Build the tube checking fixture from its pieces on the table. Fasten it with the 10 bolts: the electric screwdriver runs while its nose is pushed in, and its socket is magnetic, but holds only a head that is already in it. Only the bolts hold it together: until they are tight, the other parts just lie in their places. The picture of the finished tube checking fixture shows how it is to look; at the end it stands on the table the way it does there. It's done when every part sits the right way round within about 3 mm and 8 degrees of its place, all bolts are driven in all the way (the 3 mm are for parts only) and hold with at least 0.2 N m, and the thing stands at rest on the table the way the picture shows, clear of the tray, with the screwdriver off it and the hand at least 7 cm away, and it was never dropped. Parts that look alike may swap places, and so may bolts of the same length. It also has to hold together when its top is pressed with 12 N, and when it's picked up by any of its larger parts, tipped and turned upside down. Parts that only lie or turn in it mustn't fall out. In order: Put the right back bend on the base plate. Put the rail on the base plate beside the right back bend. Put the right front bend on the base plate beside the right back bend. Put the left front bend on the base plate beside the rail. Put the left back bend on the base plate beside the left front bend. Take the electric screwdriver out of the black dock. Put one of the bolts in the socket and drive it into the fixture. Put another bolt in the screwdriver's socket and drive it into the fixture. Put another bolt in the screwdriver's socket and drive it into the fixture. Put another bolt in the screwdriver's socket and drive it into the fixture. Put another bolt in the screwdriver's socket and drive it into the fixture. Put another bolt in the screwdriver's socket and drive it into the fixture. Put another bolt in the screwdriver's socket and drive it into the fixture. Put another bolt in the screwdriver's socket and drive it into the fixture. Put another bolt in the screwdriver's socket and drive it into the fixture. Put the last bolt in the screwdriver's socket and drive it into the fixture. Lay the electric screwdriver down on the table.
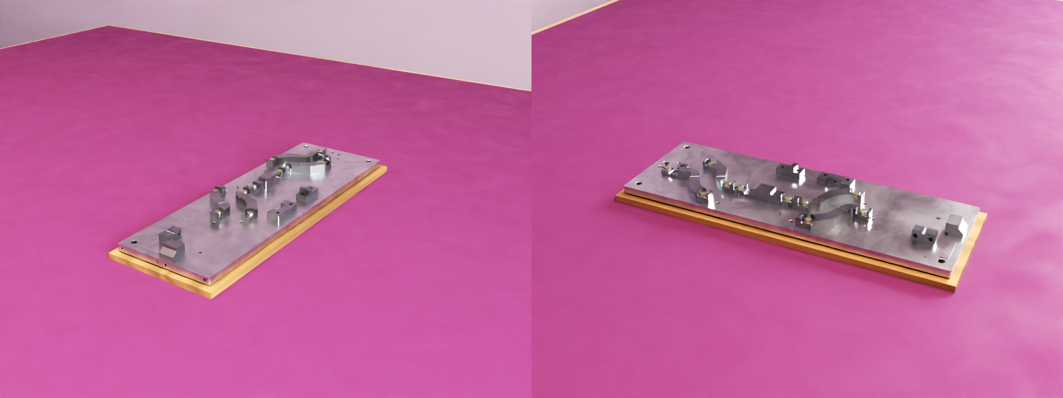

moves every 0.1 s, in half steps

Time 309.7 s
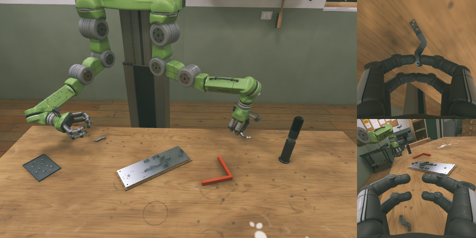C533 R398647453598512483481524405018t518483631i518517631m482517631r482483631e370613531 L573666477492600506427499432005t518511631i518491631m482494629r482506629e513607517

L446492469497532501500
L442496467497534501500
L441498466497536501500
L439500465497536501500e471514500
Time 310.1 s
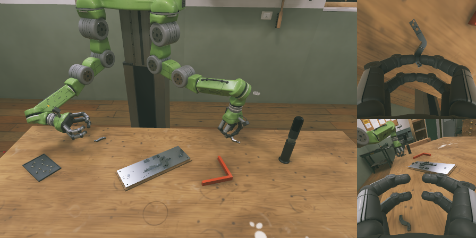C533 R398647453598512483481524405018t518483631i518517631m482517631r482483631e370613531 L561665469494600506412498453005t518511631i518491631m482494629r482506629e506609517

L440498464497536501500
L441498464497536501500
L443494465497536501500
L441498466497538501500
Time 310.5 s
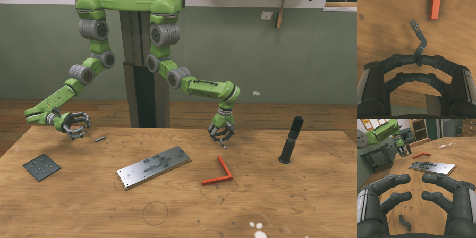C533 R398647453598512483481524405018t518483631i518517631m482517631r482483631e370614531 L548665460496600506402497479005t518511631i518491631m482494629r482506629e500611516

L441498466497538501500
L441498466497536501500
L442498469497536501500
L440498468497536501500
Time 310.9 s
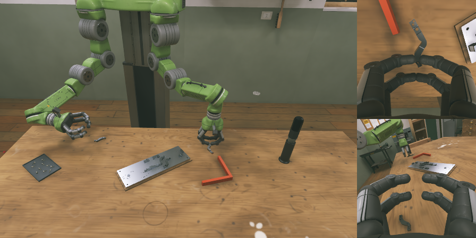C533 R398647453598512483481524405018t518483631i518517631m482517631r482483631e370614531 L535665452498600506400497507005t518511631i518491631m482494629r482506629e496611516

L441498466497536501500
L441498464498536499500
L443494465498536499500
L442494467500536500500e490508484
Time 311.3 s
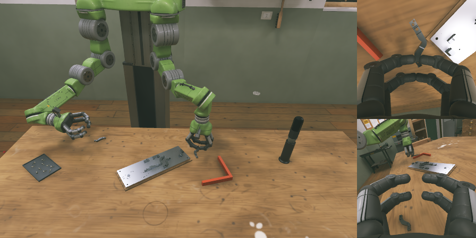C533 R398647453598512483481524405018t518483631i518517631m482517631r482483631e370614531 L522664444500600505406498534005t518511631i518491631m482494629r482506629e492612514

Re499496497 L441496466499536502500
L439498465497538501500
L439496465498538499500
L442500469500536500500
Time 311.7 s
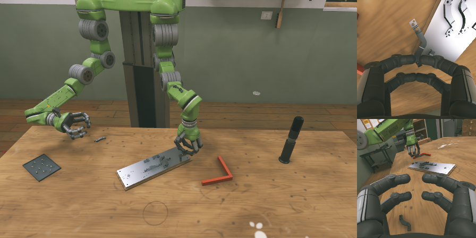C533 R398647453598511483481524405018t518483631i518517631m482517631r482483631e370613531 L509664436502600505419499559005t518511631i518491631m482494629r482506629e490613510

L442496467500536500500
L443498465498536499500
L443500465498536499500
L443500465499536502500
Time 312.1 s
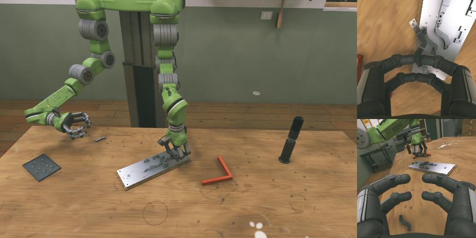C533 R398647453598512483481524405018t518483631i518517631m482517631r482483631e370613531 L496664429504600504439499579005t518511631i518491631m482494629r482506629e487613504

L441498464499536502500
L440496464500538500500
L441496466498538499500
L442498467498536499500
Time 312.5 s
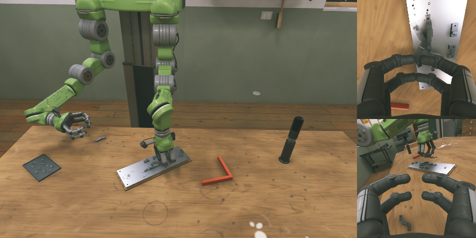C533 R398647453598512483481524405018t518483631i518517631m482517631r482483631e370613531 L483664420506600503463499593005t518511631i518491631m482494629r482506629e483612497

L444500468500536500500
L446500469500534500500
L452504471500530500500
L459508475500526500500
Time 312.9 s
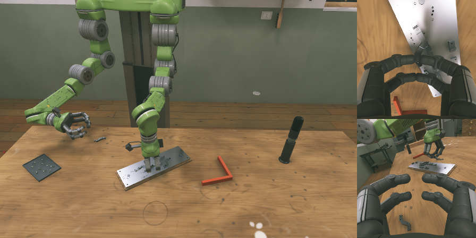C533 R397647453598512483481524405018t518483631i518517631m482517631r482483631e370613531 L472665413507600503487498599005t518511631i518491631m482494629r482506629e478610490

L462510478498524499500
L468510483498520499500
L475510488500514500500
L484510493500510500500
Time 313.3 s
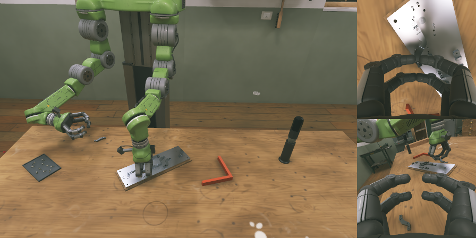C533 R397647453598512483481524405018t518483631i518517631m482517631r482483631e371613531 L466668410508600503500497600005t518511631i518491631m482494629r482506629e475610485

L489510495498508499500
L494510499
L497506501
L501504503499500502500
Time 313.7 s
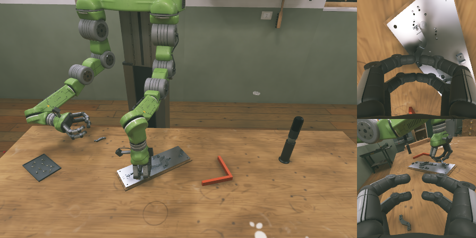C533 R397647453598511483481524405018t518483631i518517631m482517631r482483631e370613531 L465670409508600502503498600005t518511631i518491631m482494629r482506629e474611485

hold
hold
L500498500
hold
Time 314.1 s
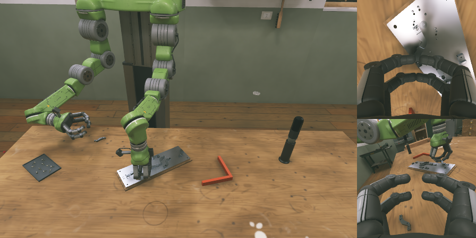C533 R397647453598511483481524405018t518483631i518517631m482517631r482483631e370613531 L465670409508600502503498600005t518511631i518491631m482494629r482506629e474611485

hold
L501498503
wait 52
L501500503
L501502503501500503500
L501506503502498505500
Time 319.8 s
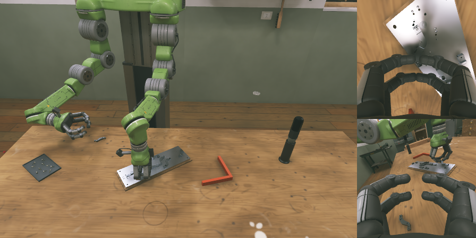C533 R397647453598511483481524405018t518483631i518517631m482517631r482483631e370613531 L465671409507600502503498600005t518511631i518491631m482494629r482506629e474611485

L503508503
L501508503501500503500
L499506502
L500504500
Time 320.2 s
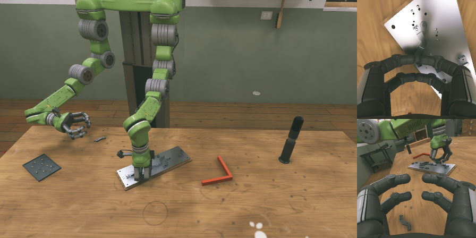C533 R398647453598511483481524405018t518483631i518517631m482517631r482483631e370613531 L465673409505600503502497600005t518511631i518491631m482494629r482506629e475612484

hold
L501502503
L501504503
L501504503
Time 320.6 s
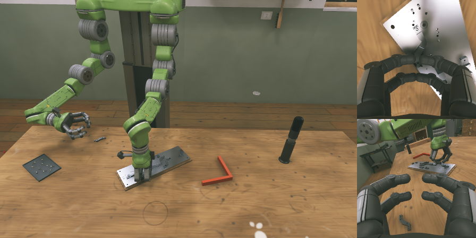C533 R397647453598511483481524405018t518483631i518517631m482517631r482483631e370613531 L465674409505600503502497600005t518511631i518491631m482494629r482506629e475612484

hold
L501500503
hold
Li500506497
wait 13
Lt500495497
